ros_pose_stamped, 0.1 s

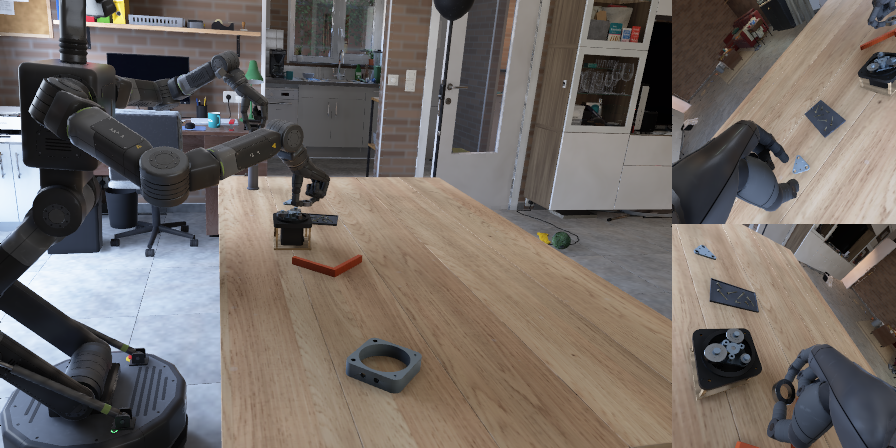R 593 -198 139, 0 0 -100, 79 61 0, 16, tips 17 25 107, 17 67 108, 7 45 63, -10 43 56, -22 42 51. L 489 285 273, 0 0 -100, -94 35 0, 13, tips 15 -27 124, 16 -68 126, 6 -43 74, -10 -40 66, -21 -39 60. Base. Camera 368 -1547 536, 21 93 -31, 98 -20 5
right_pose: {position: {x: 0.5935, y: -0.1978, z: 0.1390}, orientation: {x: 0.440, y: 0.898, z: -0.001, w: 0.001}}
right_gripper: {position: 0.0157}
right_thumb: {thumb_x: 0.0175, thumb_y: 0.0252, thumb_z: 0.1066}
right_index: {index_x: 0.0174, index_y: 0.0672, index_z: 0.1077}
right_middle: {middle_x: 0.0067, middle_y: 0.0448, middle_z: 0.0628}
right_ring: {ring_x: -0.0102, ring_y: 0.0431, ring_z: 0.0561}
right_little: {little_x: -0.0219, little_y: 0.0416, little_z: 0.0510}
left_pose: {position: {x: 0.4893, y: 0.2851, z: 0.2729}, orientation: {x: 0.572, y: -0.820, z: -0.002, w: 0.000}}
left_gripper: {position: 0.0132}
left_thumb: {thumb_x: 0.0152, thumb_y: -0.0271, thumb_z: 0.1244}
left_index: {index_x: 0.0156, index_y: -0.0675, index_z: 0.1258}
left_middle: {middle_x: 0.0060, middle_y: -0.0432, middle_z: 0.0740}
left_ring: {ring_x: -0.0095, ring_y: -0.0398, ring_z: 0.0656}
left_little: {little_x: -0.0214, little_y: -0.0388, little_z: 0.0599}
base: {forward: 0.0000, left: 0.0000, turn_left: 0.000}

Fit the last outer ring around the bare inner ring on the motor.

right_pose: {position: {x: 0.5894, y: -0.1614, z: 0.1378}, orientation: {x: 0.368, y: 0.930, z: -0.001, w: 0.000}}
right_gripper: {position: 0.0004}
right_thumb: {thumb_x: 0.0170, thumb_y: 0.0305, thumb_z: 0.1048}
right_index: {index_x: 0.0185, index_y: 0.0603, index_z: 0.1054}
right_middle: {middle_x: 0.0067, middle_y: 0.0447, middle_z: 0.0630}
right_ring: {ring_x: -0.0107, ring_y: 0.0427, ring_z: 0.0556}
right_little: {little_x: -0.0212, little_y: 0.0407, little_z: 0.0519}
left_pose: {position: {x: 0.4893, y: 0.2852, z: 0.2728}, orientation: {x: 0.572, y: -0.820, z: -0.002, w: 0.001}}
left_gripper: {position: 0.0135}
left_thumb: {thumb_x: 0.0153, thumb_y: -0.0270, thumb_z: 0.1244}
left_index: {index_x: 0.0155, index_y: -0.0673, index_z: 0.1257}
left_middle: {middle_x: 0.0059, middle_y: -0.0433, middle_z: 0.0743}
left_little: {little_x: -0.0213, little_y: -0.0388, little_z: 0.0600}
base: {forward: 0.0001, left: -0.0001, turn_left: 0.000}
